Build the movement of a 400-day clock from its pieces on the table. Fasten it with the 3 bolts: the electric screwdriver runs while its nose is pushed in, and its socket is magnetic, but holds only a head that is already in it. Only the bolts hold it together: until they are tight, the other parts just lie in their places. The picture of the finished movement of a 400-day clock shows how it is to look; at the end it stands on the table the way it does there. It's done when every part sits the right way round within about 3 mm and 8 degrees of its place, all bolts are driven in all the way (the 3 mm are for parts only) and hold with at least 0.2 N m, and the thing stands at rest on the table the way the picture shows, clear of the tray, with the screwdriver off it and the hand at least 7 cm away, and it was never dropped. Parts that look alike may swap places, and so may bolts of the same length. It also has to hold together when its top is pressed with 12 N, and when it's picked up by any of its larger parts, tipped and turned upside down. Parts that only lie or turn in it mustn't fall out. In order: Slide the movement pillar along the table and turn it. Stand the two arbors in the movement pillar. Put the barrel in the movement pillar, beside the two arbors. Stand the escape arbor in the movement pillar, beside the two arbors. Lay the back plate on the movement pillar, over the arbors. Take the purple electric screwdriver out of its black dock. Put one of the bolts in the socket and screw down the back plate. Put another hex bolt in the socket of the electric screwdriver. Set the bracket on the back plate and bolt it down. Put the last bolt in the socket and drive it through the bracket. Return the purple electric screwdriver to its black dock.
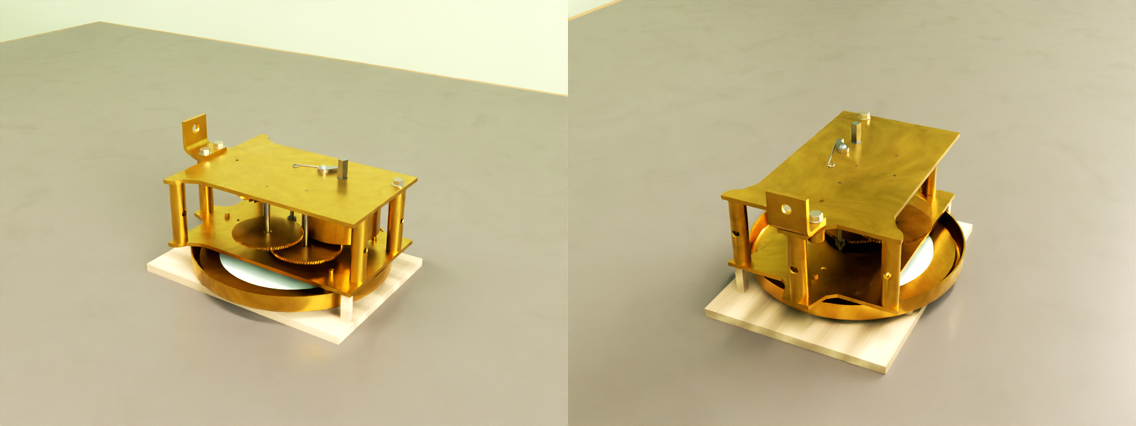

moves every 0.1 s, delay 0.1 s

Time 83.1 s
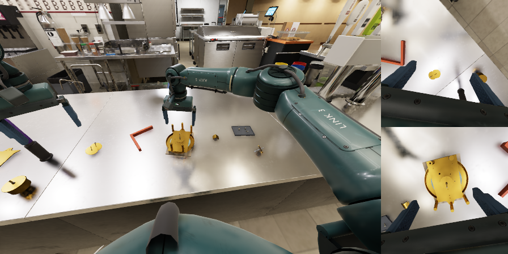C540 R489597364500600498401500511110e550535320 L402568316500600500422500437110e372532252 E492541

hold
hold
hold
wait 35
R500500500500500500494
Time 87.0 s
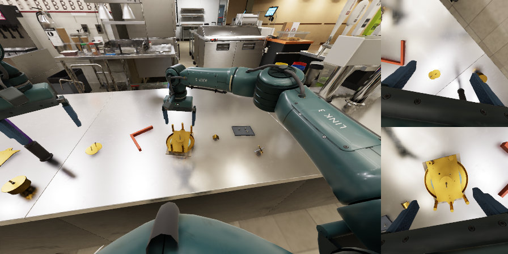C540 R489597364500600498401501511110e550535320 L402568316500600500422500437110e372532252 E492541

R500502500
R499506501
R498514501
R497522502
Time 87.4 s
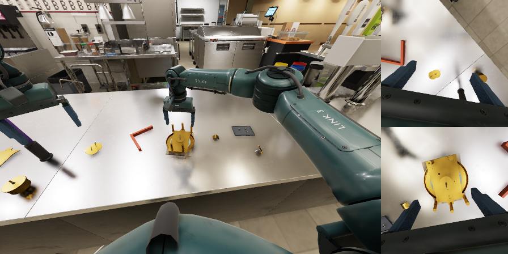C540 R489599365500600498401501511104e550536320 L402568316500600500422500437110e372532252 E492541

R497524502
R498520501
R500514501
R501508501
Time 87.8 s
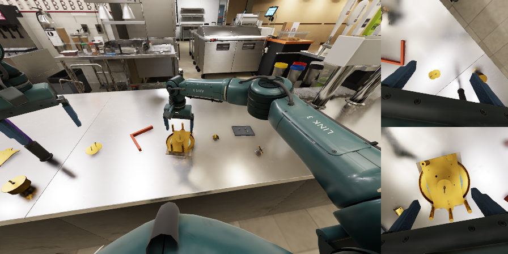C540 R488608365500600498401501511104e548541320 L402568316500600500422500437110e372532252 E492541

R500503500
hold
hold
hold
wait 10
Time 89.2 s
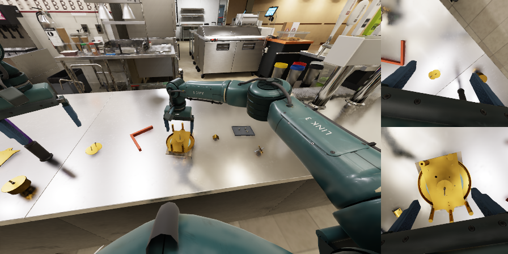C540 R488610365500600498401501511104e547542320 L402568316500600500422500437110e372532252 E492541

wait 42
R500501500
R500503501
R500507501
R500514500
R501520500
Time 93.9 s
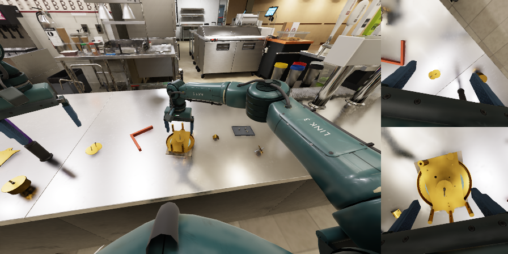C540 R488612366500600498401500511104e547543320 L402568316500600500422500437110e372532252 E492541

R501523501499501500500
R501523501
R500521500500500500500
R500516500
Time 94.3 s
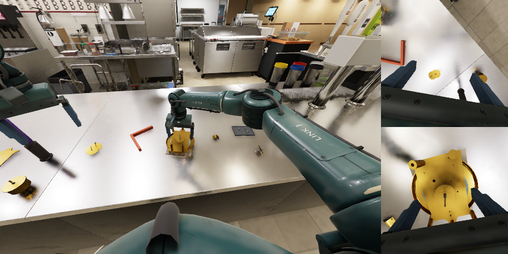C540 R488622366500600497401501512104e546548320 L402568316500600500422500437110e372532252 E492541

R500510499
R500505499
R500502500
hold
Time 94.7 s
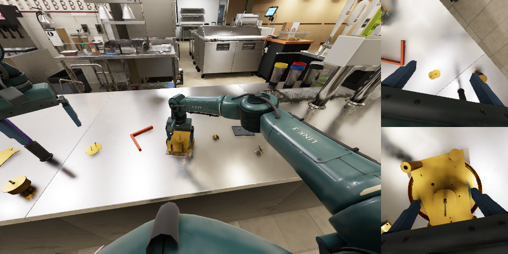C540 R488626366500600497401501512104e545551320 L402568316500600500422500437110e372532252 E492541

hold
R500500500500500500476
hold
hold
hold
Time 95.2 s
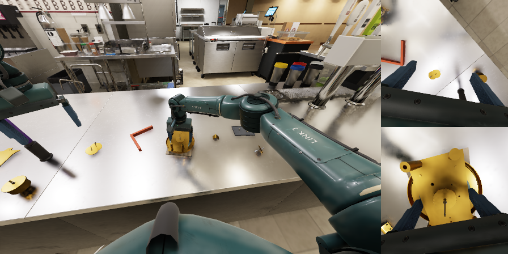C540 R488626366500600498401500512090e545551320 L402568316500600500422500437110e372532252 E492541

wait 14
R501500499500502500500
R501500498500505500500
R501500497500508500500
R501500496500512500500
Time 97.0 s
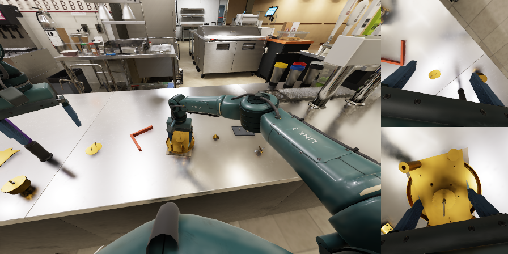C540 R488626365500600498401500514091e545551320 L402568316500600500422500437110e372532252 E492541

R500500495500516500500
R500500494500518500500
R500500493500520500500
R501500493499521500500
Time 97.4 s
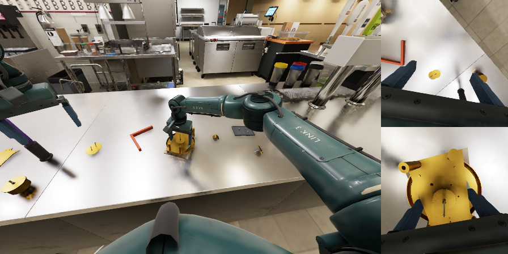C540 R488626363500600498406500534091e547550320 L402568316500600500422500437110e372532252 E492541

R501500493499521500500
R501500493499521500500
R501500493500521500500
R502500493500521500500
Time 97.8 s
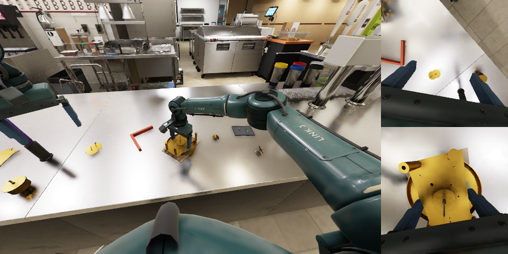C540 R489626360499600498420500560090e550549321 L402568316500600500422500437110e372532252 E492541

R501500493500520500500
R500501493499520500500
R500500494499521500500e502495500
R501500493499521500500
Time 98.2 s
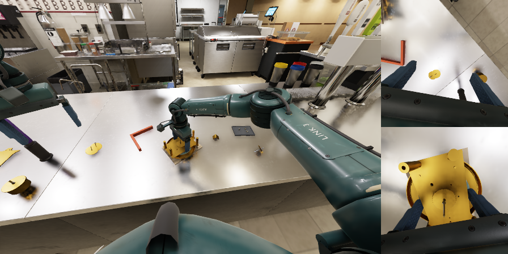C540 R490626358499600499441500581090e552548321 L402568316500600500422500437110e372532252 E492541

R502500493500521500500
R501500493500521500500
R500500493500521500500
R500500493500521500500
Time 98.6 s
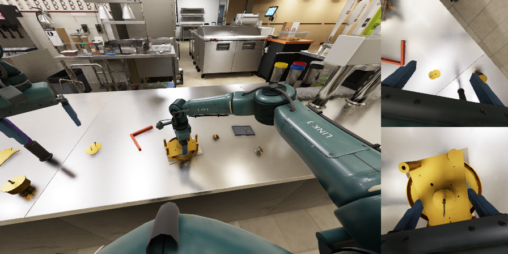C540 R490625355498600499468500595090e553546321 L402567316500600500422500437110e372532252 E492541

R501500494500520500500
R501500494500519500500
R500500495500517500500
R500500496500513500500
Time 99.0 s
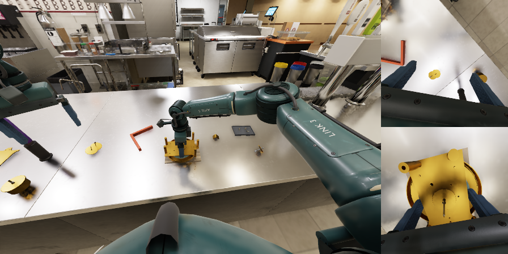C540 R491625351498600500496500600090e555545321 L402567316500600500422500437110e372532252 E492541

R500501497500510500500
R501500499500506500500
R500500500500504500500
R500500500
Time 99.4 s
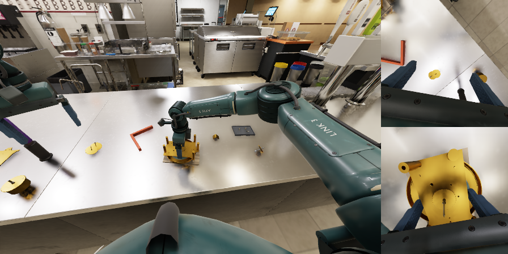C540 R491625350498600500509500600091e555544321 L402568316500600500422500437110e372532252 E492541

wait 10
R501500500500501500500
hold
R501500500500500500514
hold
hold
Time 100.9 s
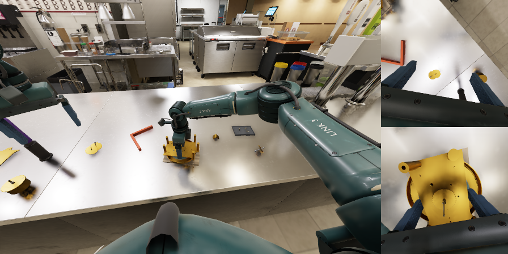C540 R491625350498600500510500599093e555544321 L402568316500600500422500437110e372532252 E492541

hold
hold
hold
R500498500
R500495500
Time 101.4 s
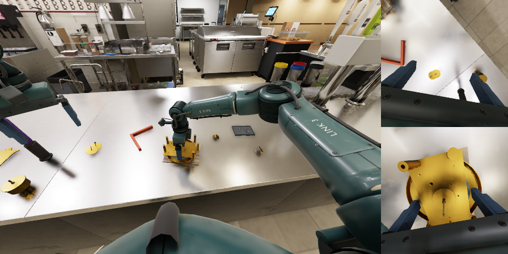C540 R491625350498600500511500599104e555544321 L402568316500600500422500437110e372532252 E492541

R500488500
R499479501
R499473501
R500471499
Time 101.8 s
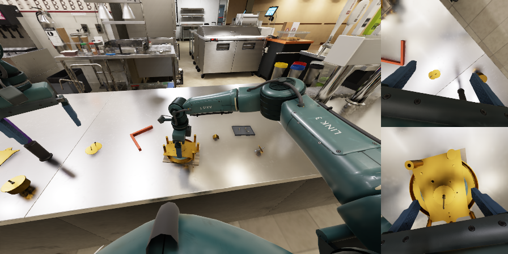C540 R491620350498600500510500599104e556541321 L402568316500600500422500437110e372532252 E492541

R501476499
R501485500
R500492501
hold
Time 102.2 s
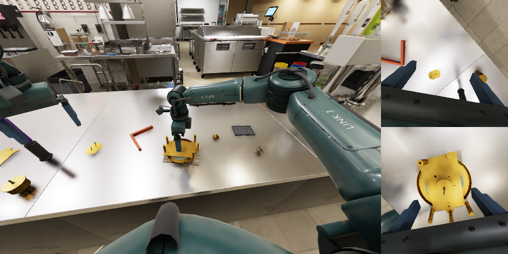C540 R491610350498600500510500599104e558536321 L402568316500600500422500437110e372532252 E492541

hold
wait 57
E504500
E524498
E553495
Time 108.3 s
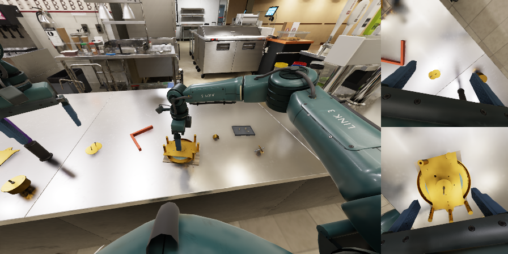C540 R492609350498600500511500599104e558536320 L403568317500600500422500438110e372532252 E492541

E579492
E588491
E575492
E547495
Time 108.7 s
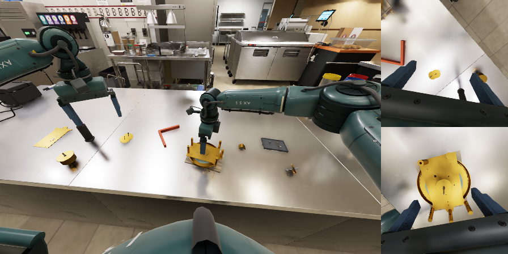C539 R525610348498600500538500593104e581536301 L430568340500600500408500461110e383533287 E508539

hold
hold
hold
hold
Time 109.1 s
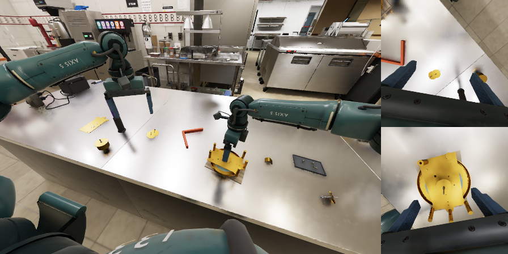C538 R544610343498600501552500585104e591537288 L449568350500600500403500477110e394533305 E517538

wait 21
L500500500500500500485
R500499500 L500502502500499500500
R500497500 L500505505501498501472
R501493499 L501513511502494502500
